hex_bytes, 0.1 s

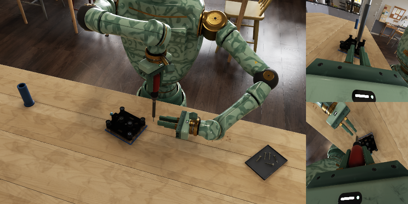R 17 635 721, 0 100 0, -72 0 -69, 34. L 48 818 712, -95 9 30, 30 -1 95, 17. Base. Camera 917, 1 71 71, 100 -2 0

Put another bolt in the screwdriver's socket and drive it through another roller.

7768617FC7FE80473AFF87ED8037568097A470DD95800800800
